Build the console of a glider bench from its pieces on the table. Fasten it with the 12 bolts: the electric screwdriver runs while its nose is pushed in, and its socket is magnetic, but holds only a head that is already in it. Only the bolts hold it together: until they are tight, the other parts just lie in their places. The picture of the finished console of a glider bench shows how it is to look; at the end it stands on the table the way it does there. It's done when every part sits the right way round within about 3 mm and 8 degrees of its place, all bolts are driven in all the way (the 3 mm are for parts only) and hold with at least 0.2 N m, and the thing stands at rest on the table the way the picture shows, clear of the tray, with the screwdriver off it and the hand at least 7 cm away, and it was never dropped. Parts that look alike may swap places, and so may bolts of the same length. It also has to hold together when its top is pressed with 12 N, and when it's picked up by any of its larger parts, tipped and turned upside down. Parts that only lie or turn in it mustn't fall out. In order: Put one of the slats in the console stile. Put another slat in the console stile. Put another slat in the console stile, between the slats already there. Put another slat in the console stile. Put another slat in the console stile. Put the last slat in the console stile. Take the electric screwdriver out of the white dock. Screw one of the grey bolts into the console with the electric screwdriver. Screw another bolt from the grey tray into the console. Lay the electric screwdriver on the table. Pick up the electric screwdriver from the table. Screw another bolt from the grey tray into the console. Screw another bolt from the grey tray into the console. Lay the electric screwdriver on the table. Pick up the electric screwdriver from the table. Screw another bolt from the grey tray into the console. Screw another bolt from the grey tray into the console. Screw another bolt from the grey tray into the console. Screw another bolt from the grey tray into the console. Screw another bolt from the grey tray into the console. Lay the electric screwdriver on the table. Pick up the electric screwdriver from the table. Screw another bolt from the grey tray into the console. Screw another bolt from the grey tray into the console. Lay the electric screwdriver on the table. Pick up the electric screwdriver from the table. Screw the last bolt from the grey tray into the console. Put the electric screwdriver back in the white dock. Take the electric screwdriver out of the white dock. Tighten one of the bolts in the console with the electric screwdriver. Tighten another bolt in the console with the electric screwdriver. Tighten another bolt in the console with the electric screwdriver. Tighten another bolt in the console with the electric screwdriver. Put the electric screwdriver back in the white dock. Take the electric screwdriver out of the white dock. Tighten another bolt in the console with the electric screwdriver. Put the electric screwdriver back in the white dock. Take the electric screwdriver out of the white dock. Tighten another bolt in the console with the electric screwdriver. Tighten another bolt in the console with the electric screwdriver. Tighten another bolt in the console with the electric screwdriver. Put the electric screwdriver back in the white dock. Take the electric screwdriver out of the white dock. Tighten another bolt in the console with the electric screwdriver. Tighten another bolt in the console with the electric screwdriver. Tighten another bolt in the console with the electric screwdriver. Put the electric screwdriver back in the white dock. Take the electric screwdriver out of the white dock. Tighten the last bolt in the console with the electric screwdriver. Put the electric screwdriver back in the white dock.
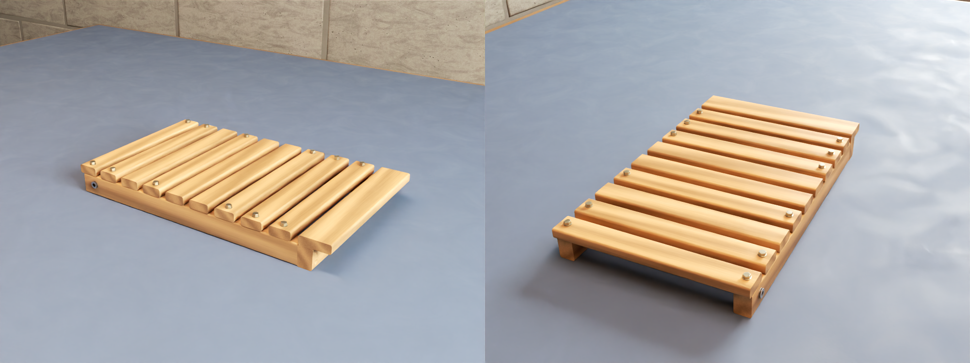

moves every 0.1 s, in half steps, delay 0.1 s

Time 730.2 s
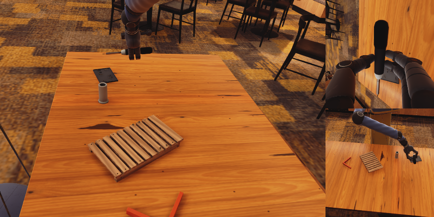C536 R481634553501579561511560421023t500477676i515522678m485522677e503517408

R518502445508548560500
R515500444504546561500
R515492444502546562500e494542409
R516484445501544563500
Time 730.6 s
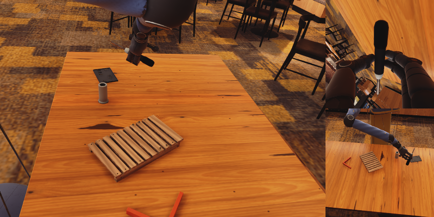C536 R486633539487573567448553432023t500477676i515522678m485522677e503530380

R514480446498540562500
R515476448498540562500
R511482450494540563500e484528431
R512490447492538564500
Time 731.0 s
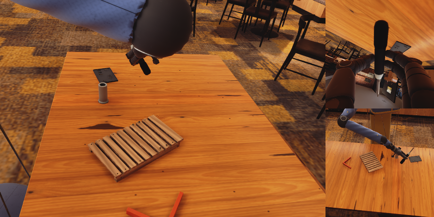C536 R488630529477567571416522451023t500477676i515522678m485522677e501535367

R514496446491538565500
R514502446489536566500
R514500451488532564500e480530454
R512502451488530564500
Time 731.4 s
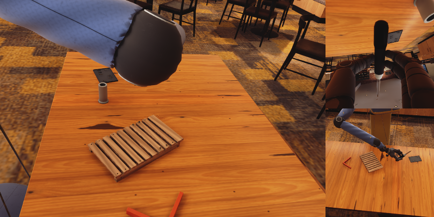C536 R492629517466558574406474478023t500477676i515522678m485522677e497542353

R509504450486530565500
R509510450483528562500e479528466
R508512453484524559500i500481493
R514510455484522559500
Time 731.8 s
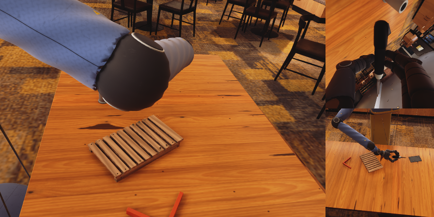C536 R494632505456547576431428505023t500477676i515522678m485522677e491550342

R515506454481522562500
R516494452477522564500
R515484448476520567500
R515472448475518569500e487512479
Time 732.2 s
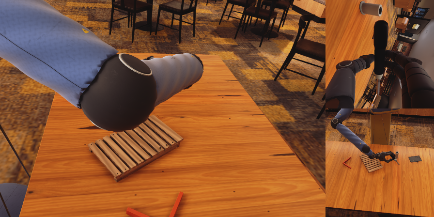C536 R498631494448536578476407527023t500477676i515522678m485522677e487555336

R515466448475516569500
R517458449473514570500
R521456448471512571500
R522448449471508569500
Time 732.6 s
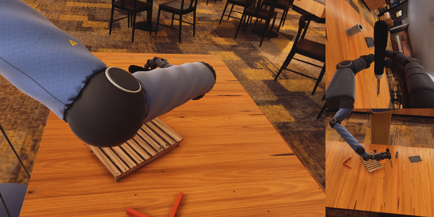C536 R503623482442523578530417546023t500477676i515522678m485522677e483558331

R520446450469506570500
R520446450469504570500
R520456450469502570500e503498507
R521484452470500567500
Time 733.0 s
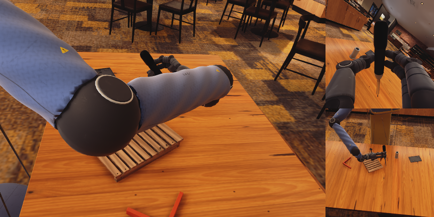C536 R507613471437511577564450559023t500477676i515522678m485522677e482559329

R519514457472498562500
R513544469475496550500
R507556480483496536500
R500550489491496519500
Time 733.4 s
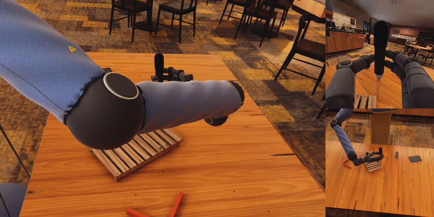C536 R512620462435497576576496565023t500477676i515522678m485522677e484560337

R496534495
R494514501
hold
hold
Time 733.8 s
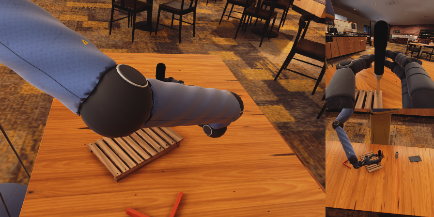C536 R512625461434497575575499566023t500477676i515522678m485522677e486560341

hold
R495496504498500501500
hold
R494496502500500500500m500484495
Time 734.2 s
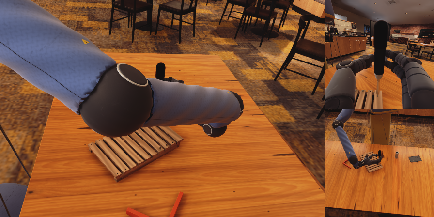C536 R512625461434497575575500566023t500477676i515522678m485522677e486560341

R496494500
hold
hold
hold
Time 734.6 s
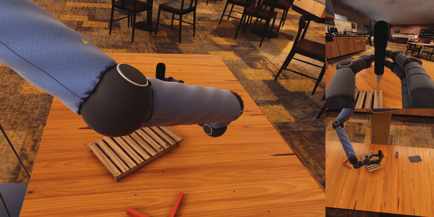C536 R512625461434497575575500566023t500477676i515522678m485522678e486560341

hold
Rm500484494
hold
hold
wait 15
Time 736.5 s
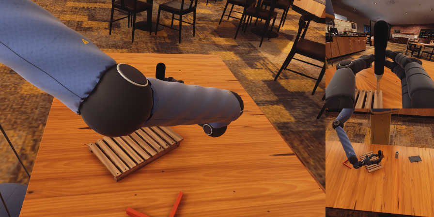C536 R512625461434497575575500566023t500477676i515522678m485522677e486560341

R485498500
R470500500
R457502501
R449502502
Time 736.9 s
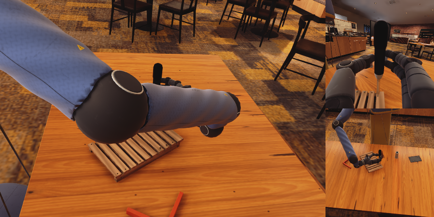C536 R508626461434497575575500566023t500477676i515522678m485522677e484562339

R457504501
R471508499
R485506500
hold
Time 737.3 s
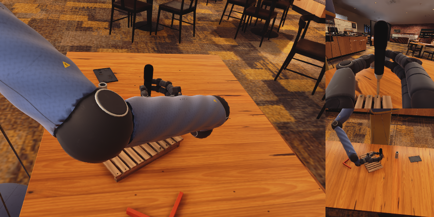C536 R501628461434497575575500566023t500477676i515522678m485522677e479567333

hold
hold
hold
hold
R496498502
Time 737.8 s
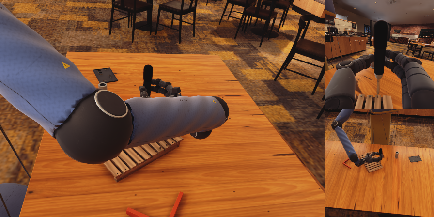C536 R501628461434497575575500566023t500477676i515522678m485522677e479567333

R498500501
R498502501
R498502501
R496500500
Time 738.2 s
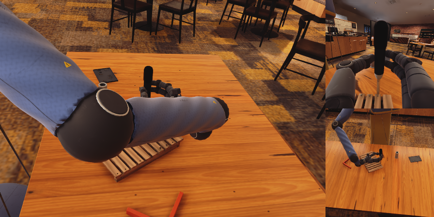C536 R501630461434497575575500566023t500477676i515522678m485522677e479567334

hold
hold
R496496502i500482493
hold
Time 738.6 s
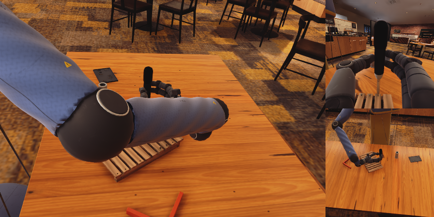C536 R501630461434497575575500566023t500477676i515522678m485522677e479567334

hold
hold
hold
R496500502
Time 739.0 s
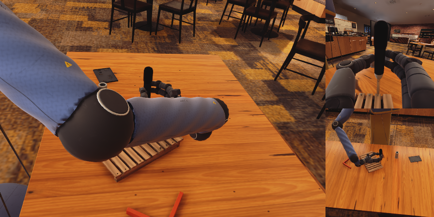C536 R501630461434497575575500566023t500477676i515522678m485522677e479567334

R496504500
R496506500
R496504502
R496500502
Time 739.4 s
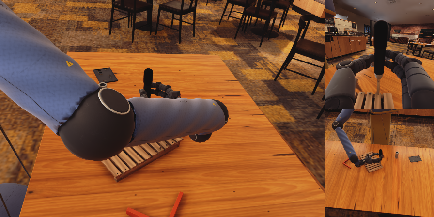C536 R501632461434497575575500566023t500477676i515522678m485522677e480568335

hold
hold
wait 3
R499496503
R503496503
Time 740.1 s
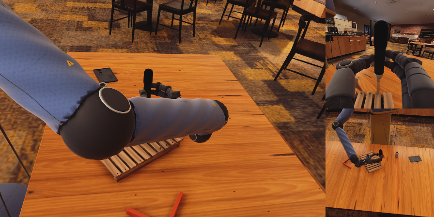C536 R501632461434497575575500566023t500477676i515522678m485522677e480568335

R503496503
hold
R493496499
R485494491
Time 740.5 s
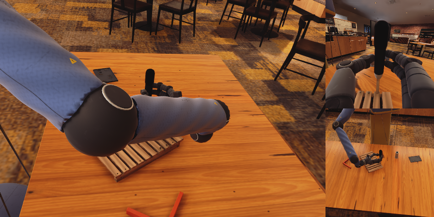C536 R503632461434497575575500566023t500477676i515522678m485522677e481567337

R483496492
R490496496
R500496504i500482494
R507496512
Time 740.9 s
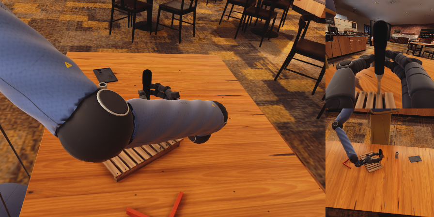C536 R501632459434497575575499566023t500477676i515522678m485523677e479568334

R505494513
R501496506
R492496497
R485496491
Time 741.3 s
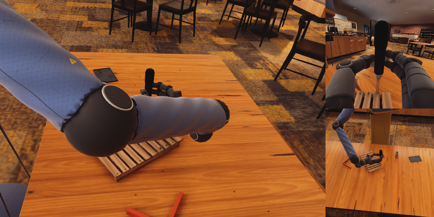C536 R502632461434497575575500566023t500477676i515522678m485522677e480567336

R485496491
hold
R498496505
R505496513m500483494
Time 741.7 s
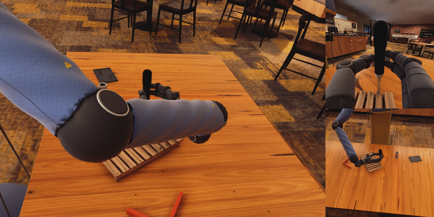C536 R501632460434497575575499566023t500477676i515522678m485523677e479568334

R505496513
hold
R492496497m500484494
R485496489
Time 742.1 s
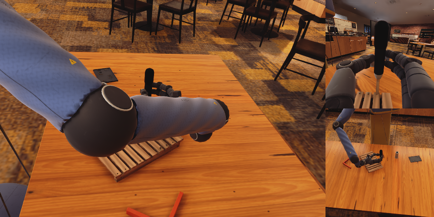C536 R502632462434497575575500566023t500477676i515522678m485522677e480568337

R485496491
R490496498
R496496502
R502496506
